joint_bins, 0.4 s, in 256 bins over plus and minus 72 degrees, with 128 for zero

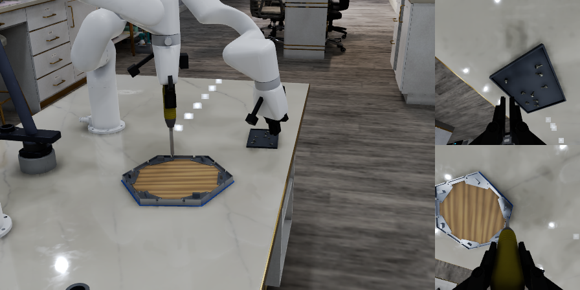R joints 78 16 -26 104 8 62 -155, 371 111 197, 0 0 -100, -42 91 0, 34. L joints 0 31 8 106 -29 41 -92, 643 297 59, 13 24 -96, -86 50 1, 6. Camera 814 -1153 620, -22 89 -39, 97 23 -2

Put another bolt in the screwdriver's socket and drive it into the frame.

128 128 128 128 128 128 128 1 128 128 128 128 128 128 128 23
